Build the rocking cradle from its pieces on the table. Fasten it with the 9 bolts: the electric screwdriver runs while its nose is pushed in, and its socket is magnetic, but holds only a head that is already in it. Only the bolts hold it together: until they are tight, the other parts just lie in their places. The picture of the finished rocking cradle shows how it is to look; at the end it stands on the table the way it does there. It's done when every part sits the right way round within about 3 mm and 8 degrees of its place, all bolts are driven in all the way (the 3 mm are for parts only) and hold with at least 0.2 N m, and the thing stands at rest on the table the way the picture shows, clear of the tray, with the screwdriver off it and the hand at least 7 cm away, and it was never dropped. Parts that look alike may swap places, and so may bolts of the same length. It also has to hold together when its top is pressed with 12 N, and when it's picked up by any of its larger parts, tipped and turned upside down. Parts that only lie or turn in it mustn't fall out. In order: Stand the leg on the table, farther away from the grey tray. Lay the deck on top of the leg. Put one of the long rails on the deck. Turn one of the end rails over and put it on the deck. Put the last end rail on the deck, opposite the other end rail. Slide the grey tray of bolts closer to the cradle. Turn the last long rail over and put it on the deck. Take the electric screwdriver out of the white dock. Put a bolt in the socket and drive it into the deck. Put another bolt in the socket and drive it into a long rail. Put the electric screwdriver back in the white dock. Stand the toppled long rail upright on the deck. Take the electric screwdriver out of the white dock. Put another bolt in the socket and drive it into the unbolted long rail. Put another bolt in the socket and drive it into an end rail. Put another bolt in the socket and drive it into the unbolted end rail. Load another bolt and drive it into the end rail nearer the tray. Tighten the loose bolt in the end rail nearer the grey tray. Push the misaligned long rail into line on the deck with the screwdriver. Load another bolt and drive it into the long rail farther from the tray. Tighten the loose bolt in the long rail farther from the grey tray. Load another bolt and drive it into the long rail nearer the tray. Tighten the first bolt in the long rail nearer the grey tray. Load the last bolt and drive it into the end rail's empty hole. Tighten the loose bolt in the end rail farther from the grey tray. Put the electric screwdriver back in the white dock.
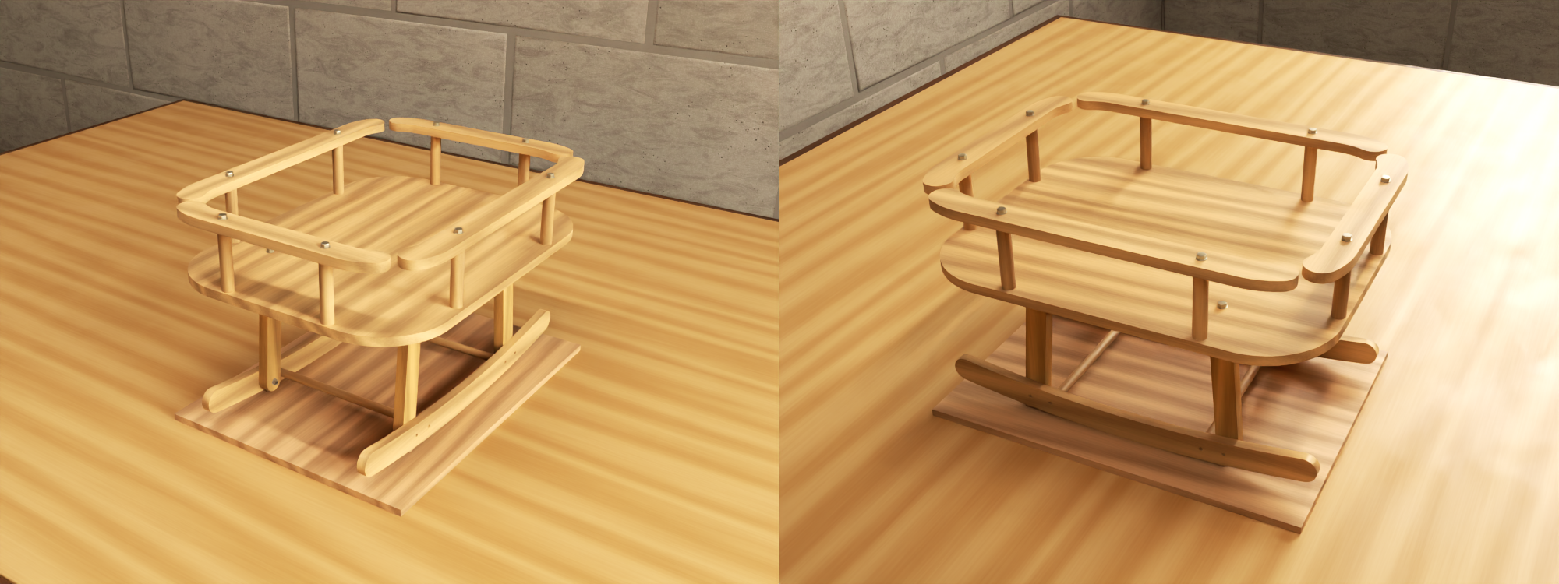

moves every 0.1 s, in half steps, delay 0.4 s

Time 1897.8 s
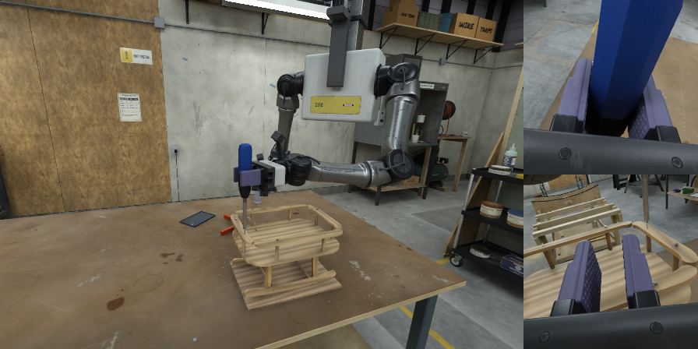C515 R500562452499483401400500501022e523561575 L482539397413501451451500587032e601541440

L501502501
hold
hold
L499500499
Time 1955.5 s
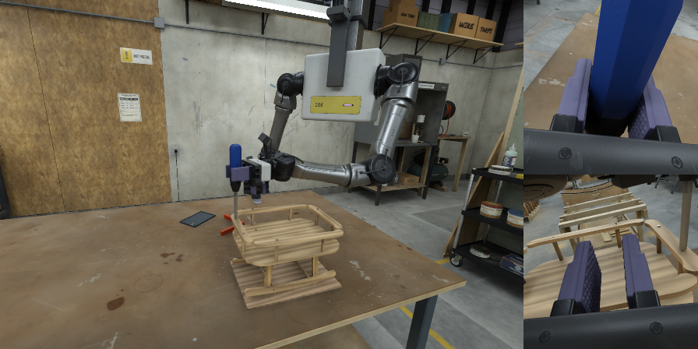C515 R496564450517483403401500483022e509559572 L474543420412501452452501588032e595547453

hold
hold
hold
hold
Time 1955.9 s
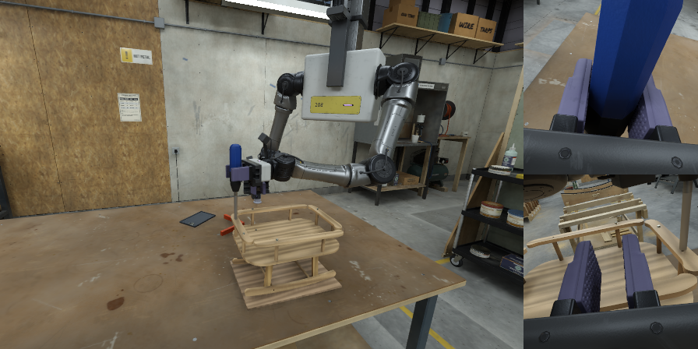C515 R496564450517483403401500483022e509559572 L474543420412501452452501588032e595547453

hold
hold
hold
hold
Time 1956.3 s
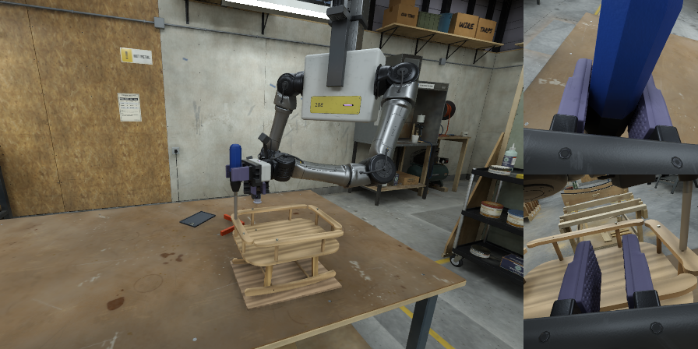C515 R496564450517483403401500483022e509559572 L474543420412501452452501588032e595547453

hold
hold
hold
hold
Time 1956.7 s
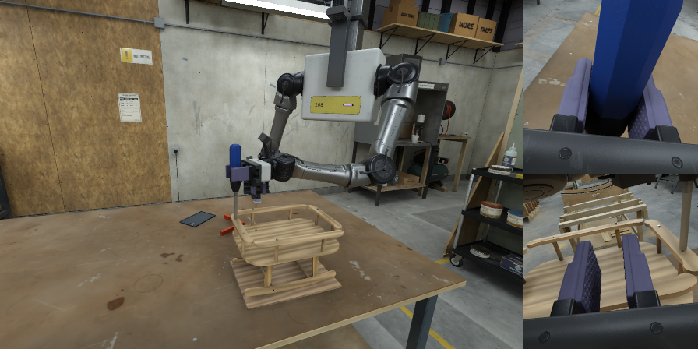C515 R496564450517483403401500483022e509559572 L474543420412501452452501588032e595547453

L500506500
L500508500
hold
hold
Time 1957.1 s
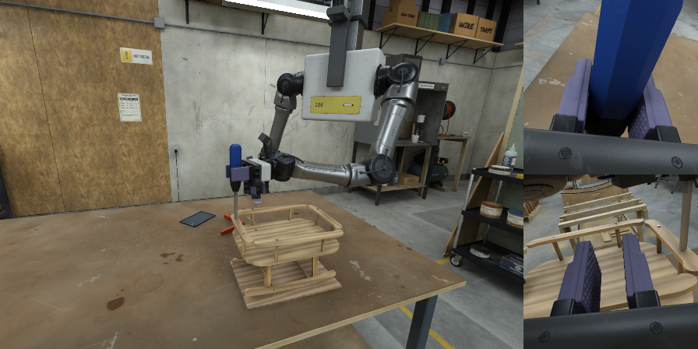C515 R496564450517483403401500483022e509559572 L474543420412501452452501588032e595547453

L500506500
hold
L501506501
L501506501
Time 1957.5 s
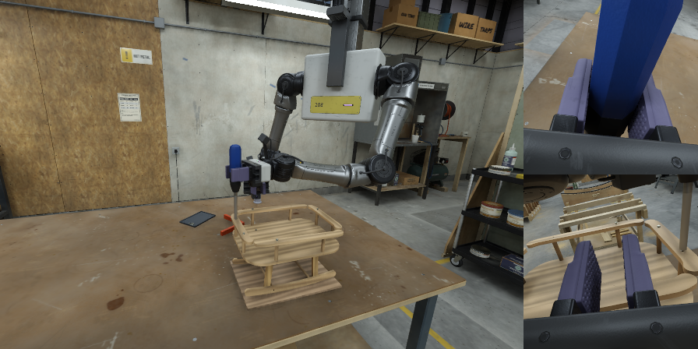C515 R496564450517483403401500483022e509559572 L473543420412502452452501588032e595547453

L501508501
L500508500
hold
hold
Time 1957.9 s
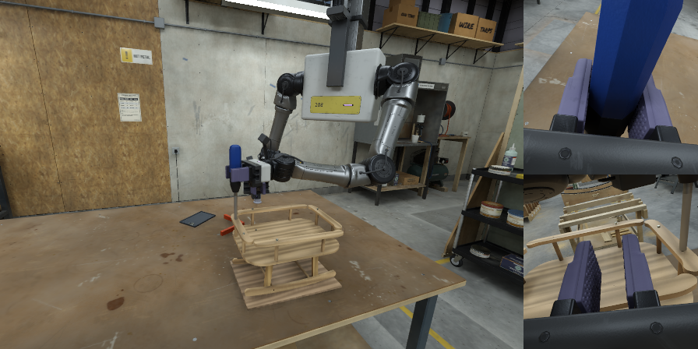C515 R496564449517483403401500483022e509559572 L473544420412501452452501588032e595547453

L501508501
hold
hold
hold
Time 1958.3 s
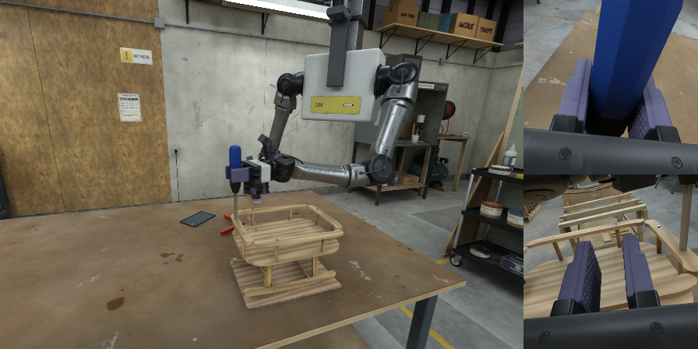C515 R496564449517483403401500483022e509559572 L473544420412502452452501588032e595547454

hold
hold
hold
L500508500
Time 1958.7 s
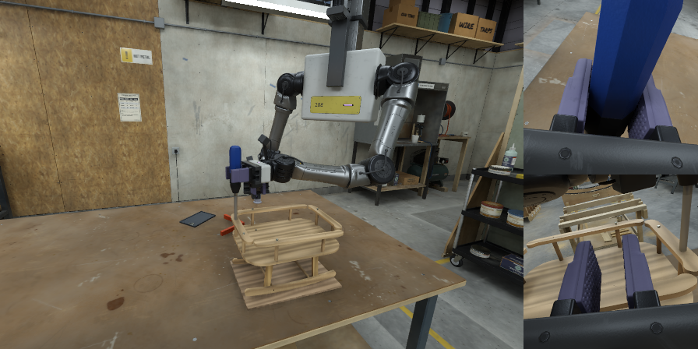C515 R496564449517483403401500483022e509559572 L473544420412501452452501588032e595547454

hold
L500508500
hold
hold
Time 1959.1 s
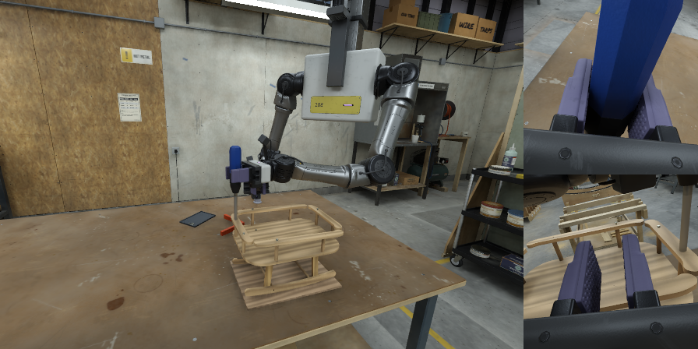C515 R496564449517483403401500483022e509559572 L473544420412501452452501588032e595547454

hold
hold
hold
hold
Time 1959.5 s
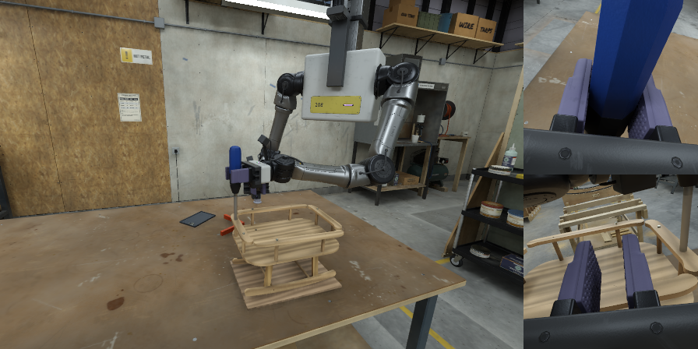C515 R496564449517483403401500483022e509559572 L473544420412502452452501588031e595547454

hold
hold
hold
hold
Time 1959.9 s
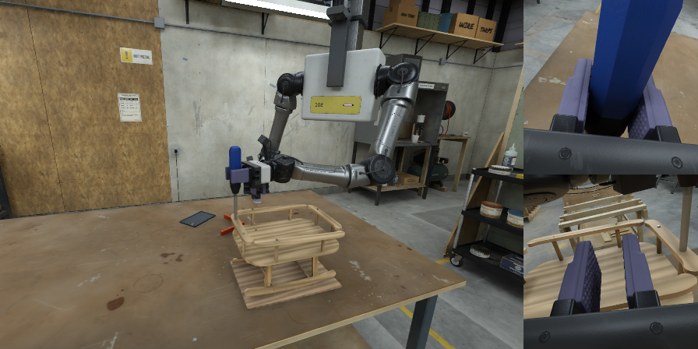C515 R496564450517483403401500483022e509559572 L473544420412502452452501588032e595547454

hold
hold
hold
hold
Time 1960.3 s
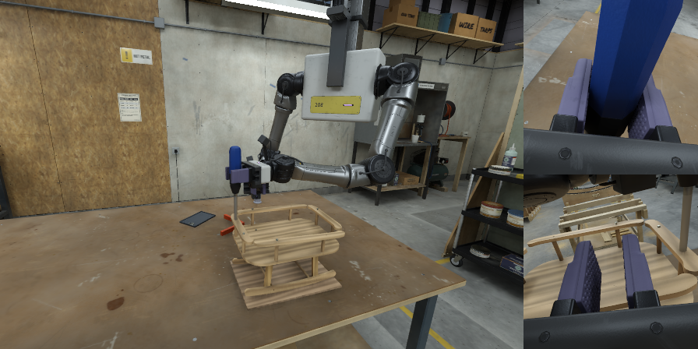C515 R496564450517483403401500483022e509559572 L473544420412502452452501588032e595547454

hold
hold
hold
hold
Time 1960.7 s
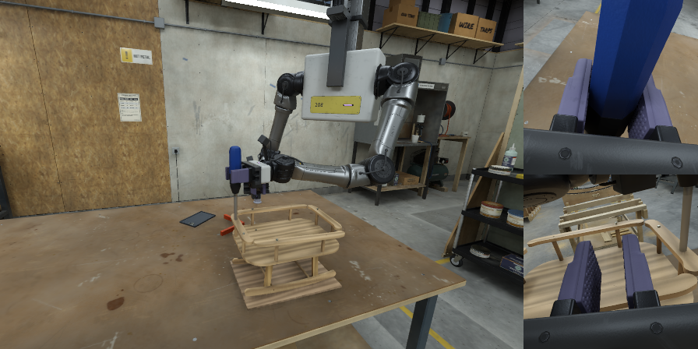C515 R496564450517483403401500483022e509559572 L473544420412502452452501588032e595547454

hold
hold
hold
hold
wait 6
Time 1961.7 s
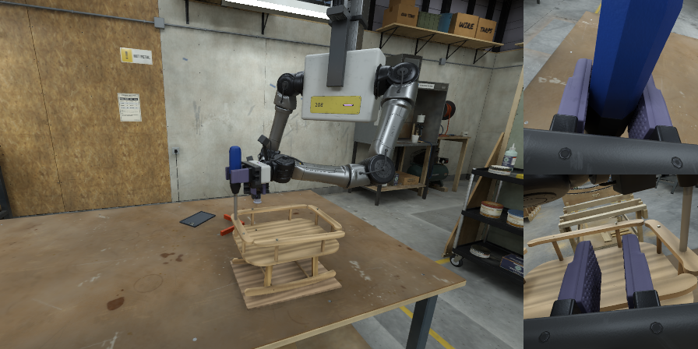C515 R496564450517483403401500483022e509559572 L473544420412502452452501588032e595547454

hold
hold
hold
hold
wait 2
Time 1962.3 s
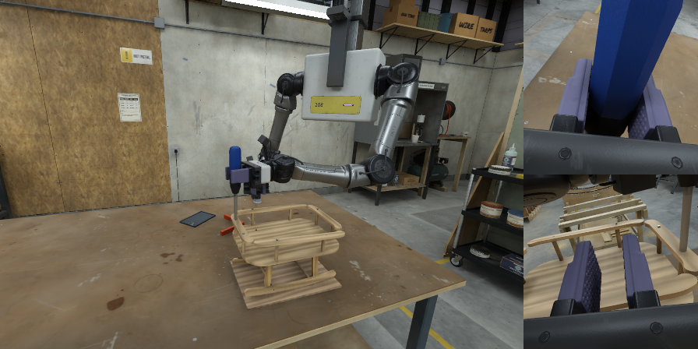C515 R496564449517483403401500483022e509559572 L473544420412502452452501588032e595547454

hold
hold
hold
hold
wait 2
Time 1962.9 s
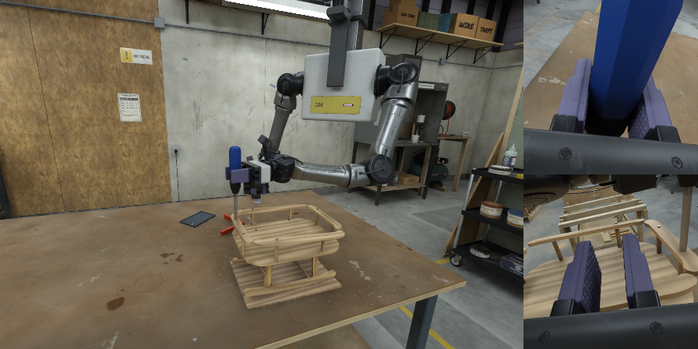C515 R496564449517483403401500483022e509559572 L473544420412502452452501588032e595547454

hold
hold
hold
hold
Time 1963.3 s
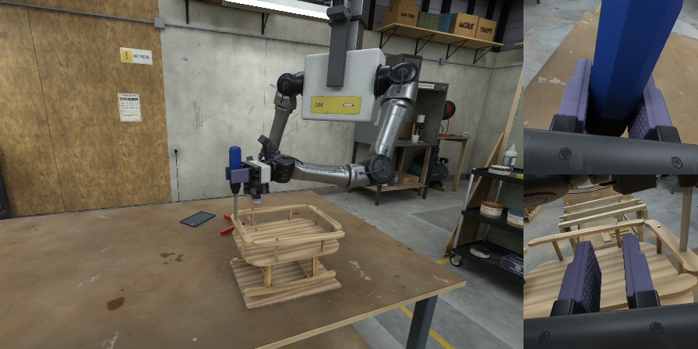C515 R496564450517483403401500483022e509559572 L473544420412502452452501588032e595547454

hold
hold
hold
hold
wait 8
